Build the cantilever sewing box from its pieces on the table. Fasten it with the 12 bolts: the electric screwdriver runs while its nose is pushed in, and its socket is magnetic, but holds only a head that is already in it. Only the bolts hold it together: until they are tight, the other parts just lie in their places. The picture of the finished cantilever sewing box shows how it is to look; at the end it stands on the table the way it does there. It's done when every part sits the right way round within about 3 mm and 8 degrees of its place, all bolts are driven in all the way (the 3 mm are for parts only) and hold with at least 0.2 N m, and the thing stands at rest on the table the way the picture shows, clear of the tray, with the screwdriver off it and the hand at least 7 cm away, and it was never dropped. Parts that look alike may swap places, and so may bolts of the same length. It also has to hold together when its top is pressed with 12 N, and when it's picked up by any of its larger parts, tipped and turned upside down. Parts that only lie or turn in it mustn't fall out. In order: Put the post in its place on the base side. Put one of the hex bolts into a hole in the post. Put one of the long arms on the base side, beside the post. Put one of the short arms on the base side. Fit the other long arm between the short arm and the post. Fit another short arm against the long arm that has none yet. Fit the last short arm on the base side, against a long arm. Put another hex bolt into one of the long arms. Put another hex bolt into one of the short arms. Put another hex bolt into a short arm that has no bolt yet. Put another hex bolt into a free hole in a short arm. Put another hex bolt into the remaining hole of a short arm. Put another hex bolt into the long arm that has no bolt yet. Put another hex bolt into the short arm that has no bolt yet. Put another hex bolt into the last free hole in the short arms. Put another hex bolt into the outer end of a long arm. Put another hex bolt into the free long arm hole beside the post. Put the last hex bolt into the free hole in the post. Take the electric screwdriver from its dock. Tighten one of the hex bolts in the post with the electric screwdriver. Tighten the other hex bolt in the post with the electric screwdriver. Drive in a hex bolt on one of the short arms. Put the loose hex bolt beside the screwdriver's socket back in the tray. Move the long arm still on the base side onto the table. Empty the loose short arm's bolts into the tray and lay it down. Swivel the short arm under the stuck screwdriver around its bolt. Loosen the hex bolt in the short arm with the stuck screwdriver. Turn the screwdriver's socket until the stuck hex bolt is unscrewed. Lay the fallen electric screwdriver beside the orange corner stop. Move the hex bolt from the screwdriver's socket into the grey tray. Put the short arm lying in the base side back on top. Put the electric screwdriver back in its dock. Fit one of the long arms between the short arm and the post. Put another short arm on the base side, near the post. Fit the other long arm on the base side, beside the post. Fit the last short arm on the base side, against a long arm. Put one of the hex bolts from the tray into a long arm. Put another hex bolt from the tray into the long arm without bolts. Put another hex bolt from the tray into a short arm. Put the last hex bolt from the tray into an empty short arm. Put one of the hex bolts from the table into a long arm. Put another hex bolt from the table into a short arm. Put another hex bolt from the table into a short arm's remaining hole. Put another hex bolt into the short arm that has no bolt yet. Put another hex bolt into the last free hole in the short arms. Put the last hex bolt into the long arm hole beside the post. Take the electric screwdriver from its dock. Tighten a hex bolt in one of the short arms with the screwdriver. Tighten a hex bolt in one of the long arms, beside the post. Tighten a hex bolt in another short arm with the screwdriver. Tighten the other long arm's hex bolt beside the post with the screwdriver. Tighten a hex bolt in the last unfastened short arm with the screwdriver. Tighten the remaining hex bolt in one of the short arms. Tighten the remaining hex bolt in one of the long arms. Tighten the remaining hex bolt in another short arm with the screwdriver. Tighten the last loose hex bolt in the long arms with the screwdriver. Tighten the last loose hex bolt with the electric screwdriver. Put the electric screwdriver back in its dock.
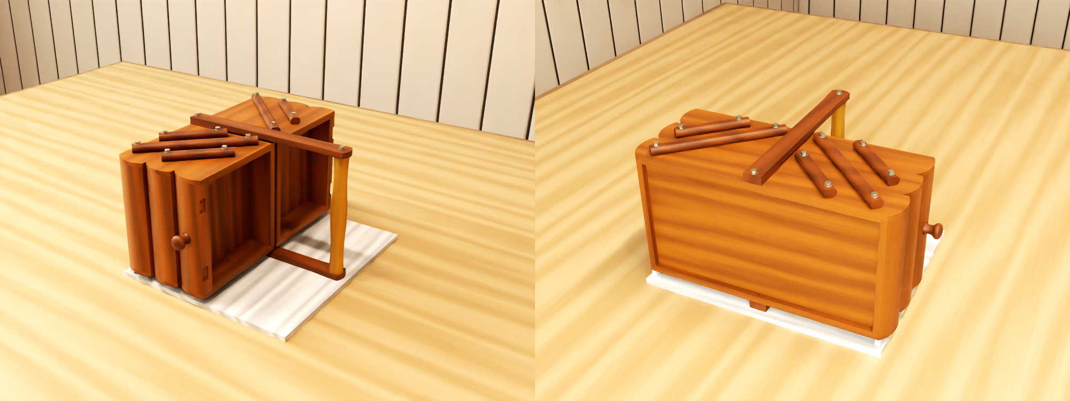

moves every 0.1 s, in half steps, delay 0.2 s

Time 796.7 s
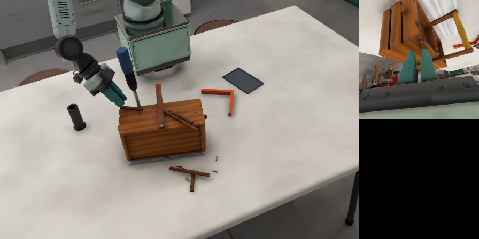C544 R439683462555582485526501597013e406571521

hold
hold
hold
hold
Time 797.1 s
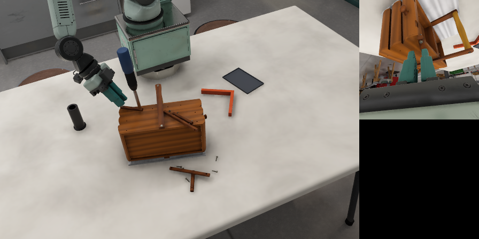C544 R439683462555582485526501597013e406571521

hold
hold
hold
hold
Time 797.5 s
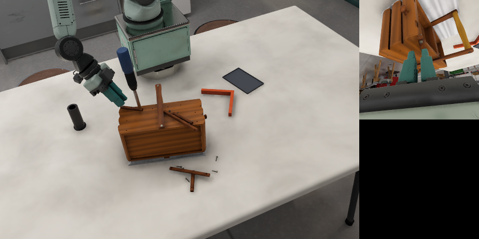C544 R439683462555582485526501597013e406571521

hold
hold
hold
R500502500500500500497
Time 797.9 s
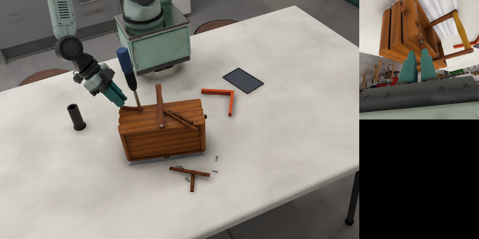C544 R439683462555582485526501597013e406571521

R500504503
R500506506500500500507
R501508507
R503508509
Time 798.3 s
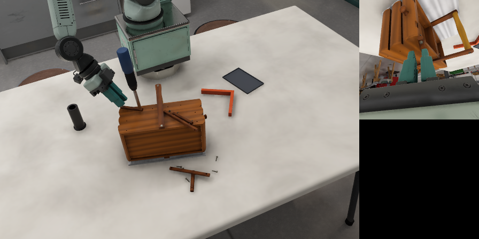C544 R439684462555582485526501597010e406571521

R501508507
R498510504501502499500
R500510503
R500510500
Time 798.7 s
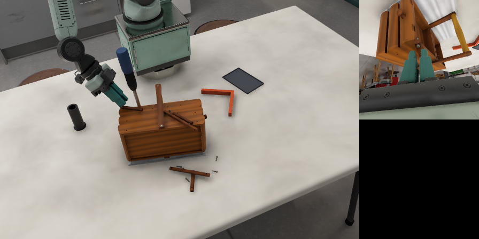C544 R440686464555582485526501597010e405572521

R500506500
hold
hold
hold
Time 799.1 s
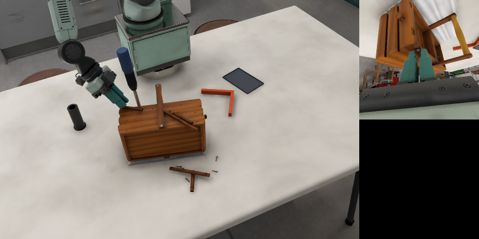C544 R439687464556582485527500596010e404573520

Re489504505
hold
hold
hold
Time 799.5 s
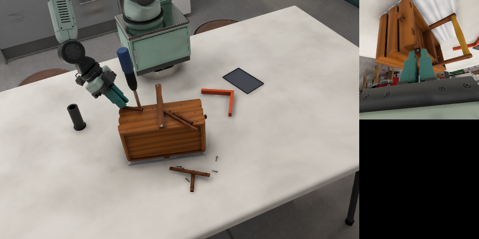C544 R439687464556582485527500596010e403574521

hold
hold
hold
hold
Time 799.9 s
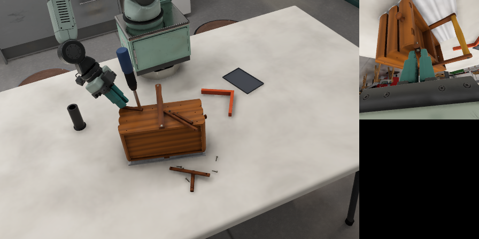C544 R439687464556582485527500596010e403574521

R500500500500500500490
hold
hold
hold
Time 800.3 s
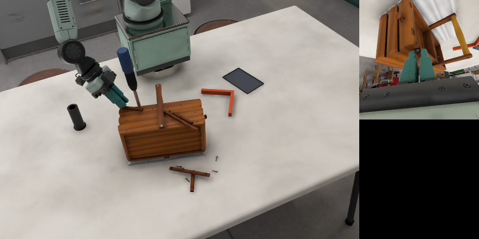C544 R439687464556582485527500596006e403574521

hold
hold
hold
hold
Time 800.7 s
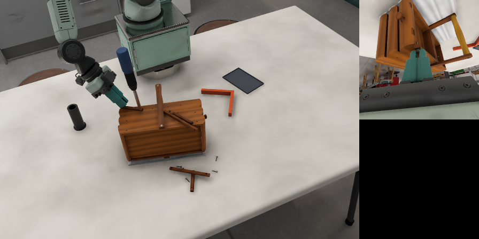C544 R439687464556582485527500596005e403574521

hold
hold
hold
hold
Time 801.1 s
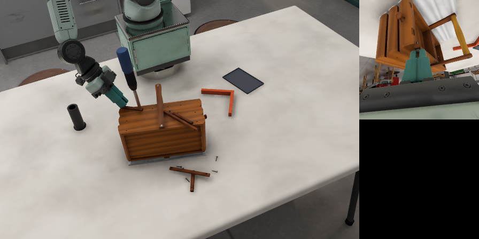C544 R439687464556582485527500596005e403574521

hold
R500500500
R500498500
hold
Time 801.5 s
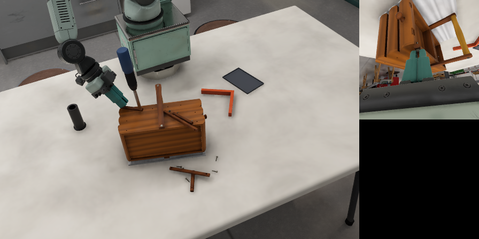C544 R439687464556582485527500596005e403574521

R500498500
R500496500
hold
R500496500
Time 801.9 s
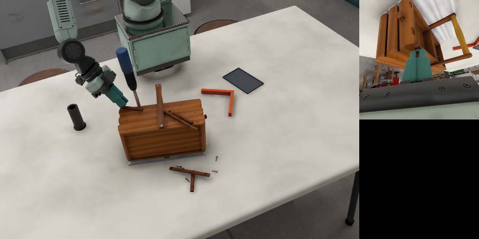C544 R439687464556582485527500596005e403573521

hold
R501496501
hold
R500496500
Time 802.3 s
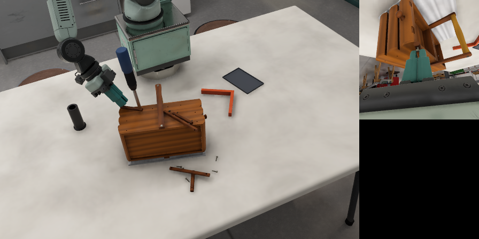C544 R439686464556582485527500596005e403573521

R500496500
R500496500
R500496500
R500494500
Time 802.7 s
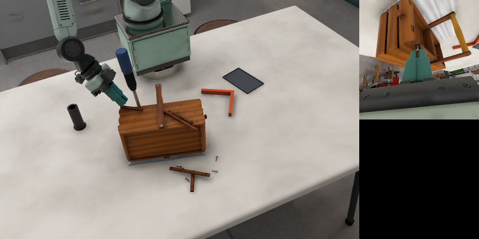C544 R439685464556582485527500596005e404572522

R500494500
R500496500
R500496500
R500496500
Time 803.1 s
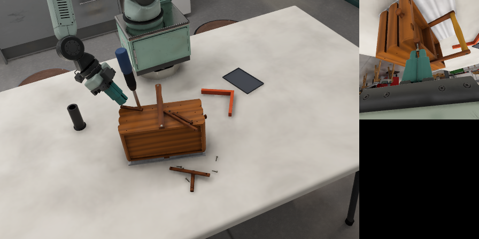C544 R440684464556582485527500596005e404571522

R500496500
R500496500
R500494500
hold
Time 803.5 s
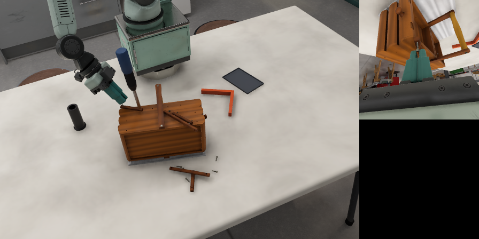C544 R440683464556582485527500596005e405571523

R500496500
R500496500
hold
hold
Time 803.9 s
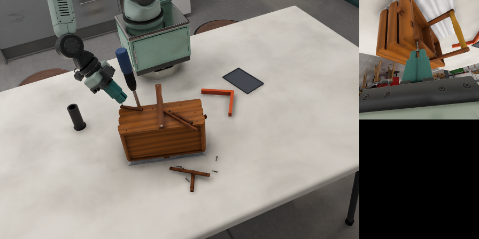C544 R440682464556582485527500596005e405570523

hold
hold
hold
hold
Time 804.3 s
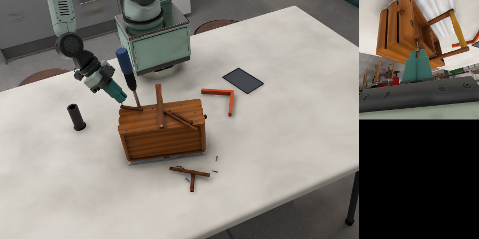C544 R440682464556582485527500596005e405570523

hold
hold
hold
hold
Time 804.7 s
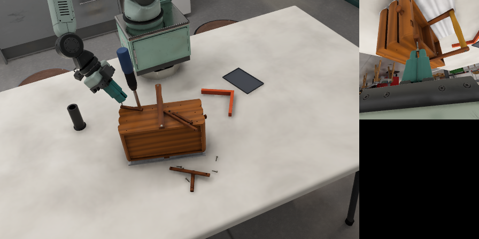C544 R440682464556582485527500596005e405570523

hold
hold
hold
hold
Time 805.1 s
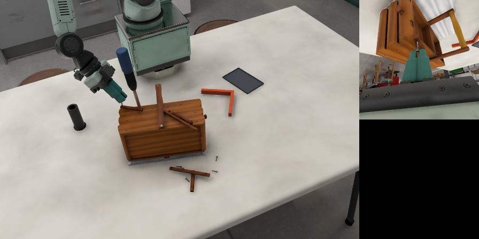C544 R440682464556582485527500596005e405570523

hold
hold
hold
hold
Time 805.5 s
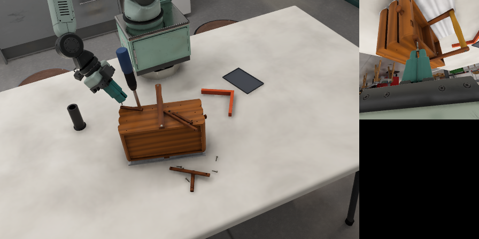C544 R440682464556582485527500596005e405570523

hold
hold
hold
hold
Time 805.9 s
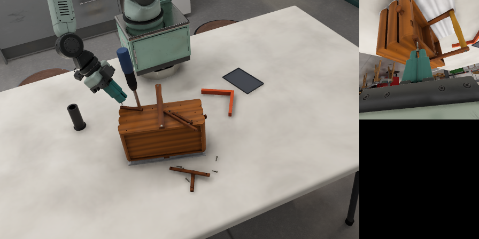C544 R440682464556582485527500596005e405570523

hold
hold
hold
hold
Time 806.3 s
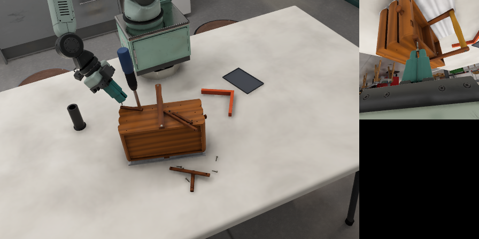C544 R440682464556582485527500596005e405570523

hold
hold
hold
hold
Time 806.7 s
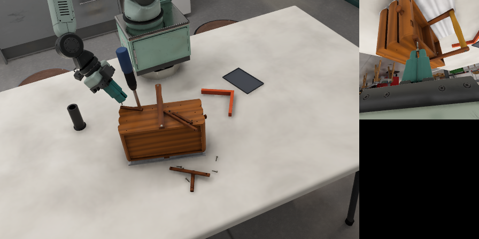C544 R440682464556582485527500596005e405570523

hold
hold
hold
hold
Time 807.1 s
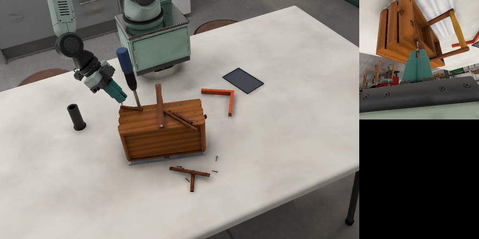C544 R440682464556582485527500596005e405570523

hold
hold
hold
hold
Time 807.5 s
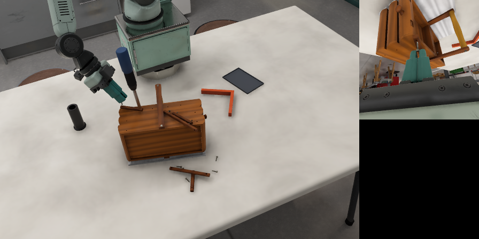C544 R440682464556582485527500596005e405570523

hold
hold
hold
hold
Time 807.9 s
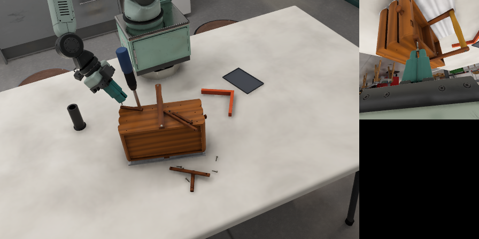C544 R440682464556582485527500596005e405570523

hold
hold
hold
hold
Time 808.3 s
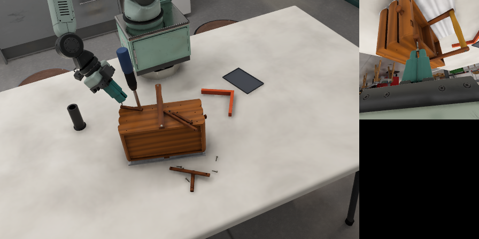C544 R440682464556582485527500596005e405570523

hold
hold
hold
hold
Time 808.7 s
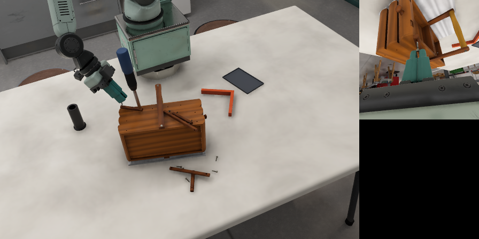C544 R440682464556582485527500596005e405570523

hold
hold
hold
hold
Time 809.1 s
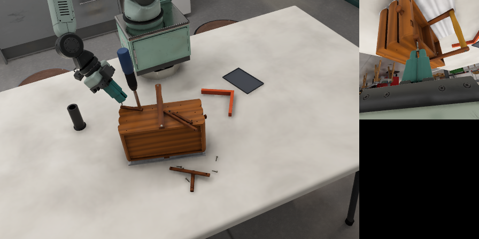C544 R440682464556582485527500596005e405570523

hold
hold
hold
hold
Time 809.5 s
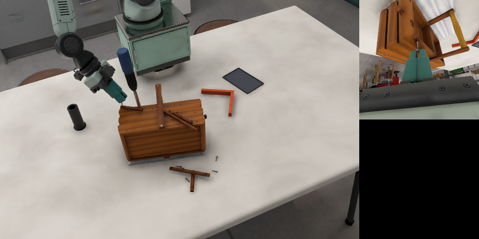C544 R440682464556582485527500596005e405570523

hold
R493496507
R482490516
R475484523
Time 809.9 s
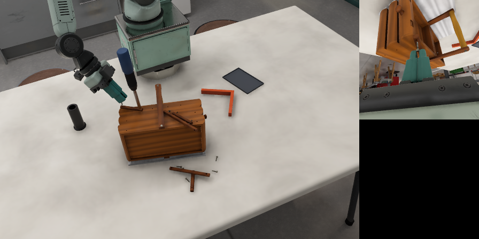C544 R439682464556582485527500596005e405570524

R472478526
R479462522501500501500
R493442512500500503500
R504424504500502503500
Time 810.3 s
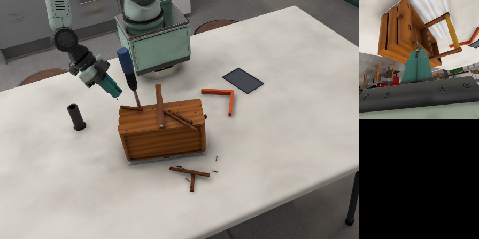C544 R434678469556582485527500596005e406565530

R510408499503502503500
R516400496503502503500
R519398496500504503500
R519396496500504503500
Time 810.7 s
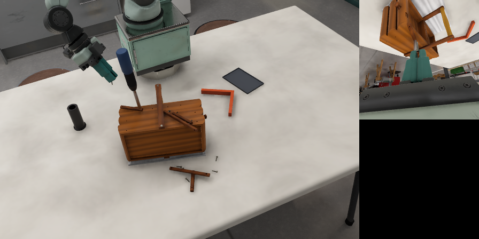C544 R435660470553583485528500596005e418555539

R517396498503502503500
R524396497503502503500
R533404497503504506500
R548418496503508509500
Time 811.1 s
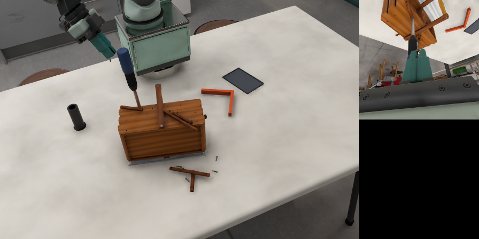C544 R439637469550585484530500595005e431548549

R569436495504510510500
R585468497505512511500
R591500500505512514500
R592528505507512513500
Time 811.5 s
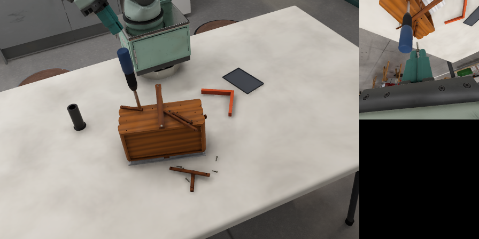C544 R452620469543589483537500593005e443544556

R587546509505512511500
R582558514505510511500
R577562518504510510500
R578564522505510509500
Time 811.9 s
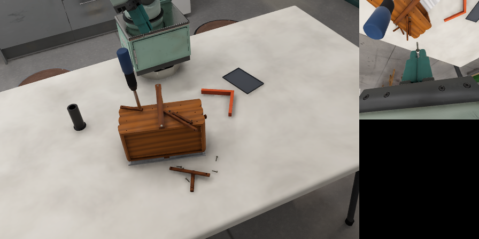C544 R471628470532593484545500589005e448544556

R580562527505508509500
R575558528505508509500
R577560532505510509500
R575562536505510509500
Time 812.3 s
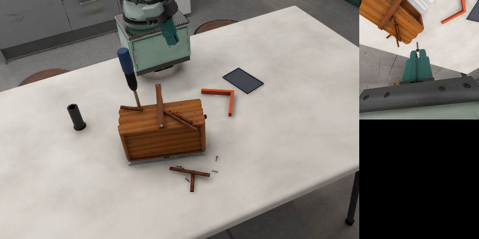C544 R489642476524596486551500586005e449545549

R574562541505508509500
R572562545507508507500
R569560548507510507500
R568562552505510509500
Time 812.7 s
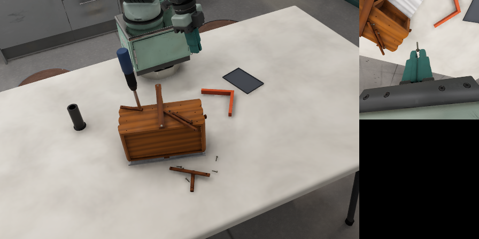C544 R505655484517598489556500583005e454549539

R563562556505510509500
R557560559507510507500
R559562563508510509500e565530467
R556562563508510509500
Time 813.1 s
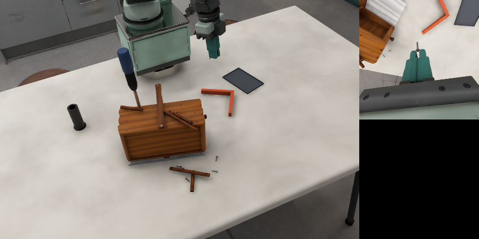C544 R519669496509599492562500578005e467553531

R552564564507510507500
R549566567507510507500
R546568567508510509500
R539568568510510507500
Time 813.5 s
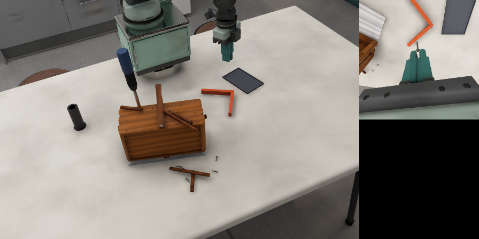C544 R531683510502600497568500574005e484561527

R534570569510510507500
R533574570510510507500
R530572568510510507500
R528572565510510507500
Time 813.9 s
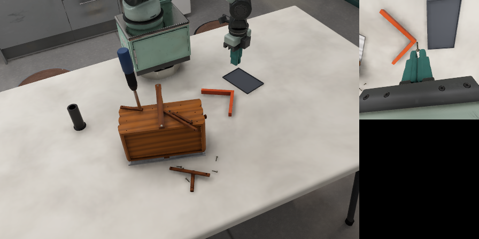C544 R539698525496600504573500568005e501572526

R522570559510510507500
R515564546508508506500
R508554529506506503500
R504542513
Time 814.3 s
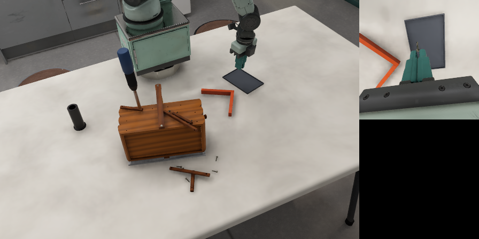C544 R544714539490599512578500562005e514585527

R503532506
R501520501
hold
hold
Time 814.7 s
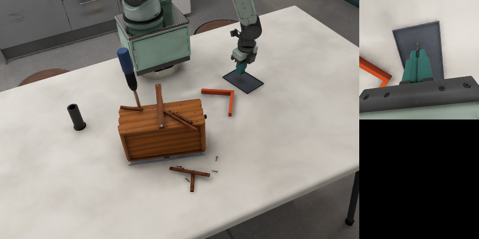C544 R545723542489598514579500561005e519591527

hold
hold
hold
hold
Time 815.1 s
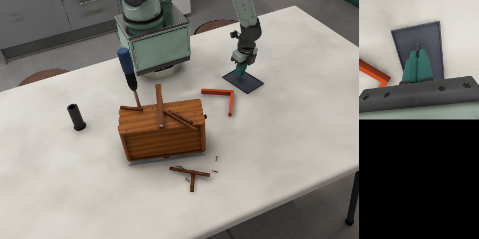C544 R545723542490598514579500561005e519591527

hold
hold
hold
hold
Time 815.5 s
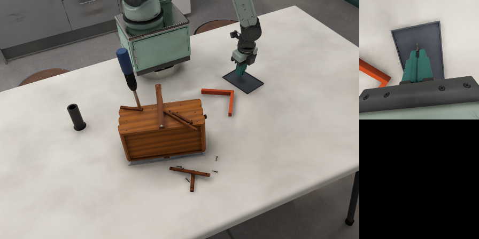C544 R545723542490598514579500561005e519591527

hold
hold
hold
hold
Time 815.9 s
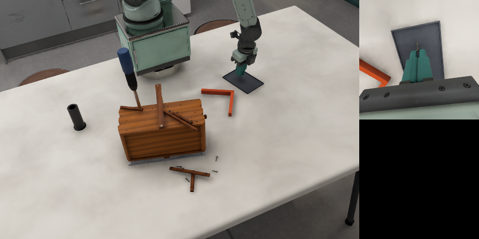C544 R545723542490598514579500561005e519591527

hold
R500504500
R500508500
R500510500
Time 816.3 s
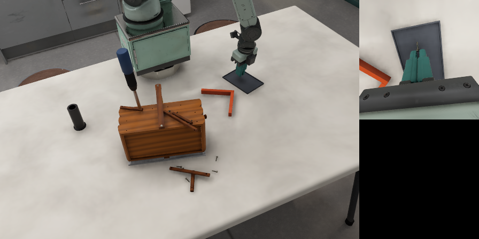C544 R545723542490598514579500561005e519591527

R499510501
R499508501
R499506501
R501506501
